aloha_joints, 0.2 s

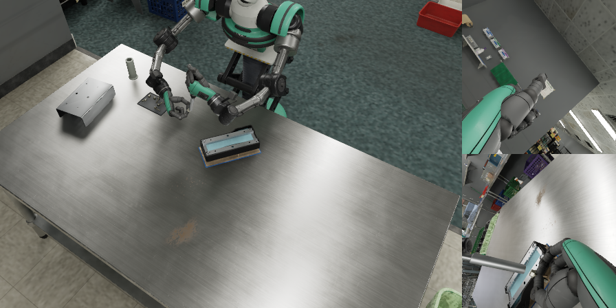R joints 66 26 -50 76 103 -49 52, 617 50 153, -33 94 -13, 87 24 -43, 0, tips 18 40 106, 20 55 108, 7 45 63, -10 43 56, -22 42 51. L joints 73 13 -17 52 139 -85 15, 593 83 388, -70 -63 33, -72 62 -31, 0, tips 66 -95 79, 22 -44 76, 5 -42 74, -11 -39 72, -29 -43 73. Torso joints 169. Base. Camera 1542 853 1349, -53 -35 -77, -54 84 -1
[1.266, 0.234, -0.296, 0.905, 2.432, -1.478, 0.261, 0.00, 0.066, -0.095, 0.079, 0.022, -0.044, 0.076, 0.005, -0.042, 0.074, -0.011, -0.039, 0.072, -0.029, -0.043, 0.073, 1.156, 0.455, -0.877, 1.326, 1.804, -0.859, 0.911, 0.00, 0.018, 0.040, 0.106, 0.020, 0.055, 0.108, 0.007, 0.045, 0.063, -0.010, 0.043, 0.056, -0.022, 0.042, 0.051, 0.169, 0.000, 0.000, 0.000]

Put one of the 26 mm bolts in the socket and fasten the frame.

[1.268, 0.234, -0.296, 0.905, 2.431, -1.480, 0.259, 0.00, 0.064, -0.096, 0.079, 0.022, -0.044, 0.073, 0.005, -0.042, 0.070, -0.011, -0.039, 0.068, -0.029, -0.043, 0.072, 1.145, 0.427, -0.859, 1.299, 1.817, -0.849, 0.843, 0.00, 0.020, 0.055, 0.096, 0.022, 0.040, 0.097, 0.007, 0.045, 0.063, -0.010, 0.043, 0.056, -0.021, 0.042, 0.051, 0.169, 0.000, 0.000, 0.000]
